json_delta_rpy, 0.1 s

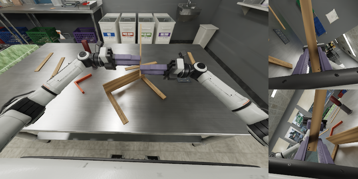R 492 -25 208, 0 100 0, 42 0 -91, 30. L 536 -3 228, 0 -100 0, -42 0 91, 30. Base. Head 2 51. Camera 146 2 480, 63 2 -78, 3 -100 0

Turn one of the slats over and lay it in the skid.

{"right": {"grip": 0.33}, "left": {"grip": 0.19}}
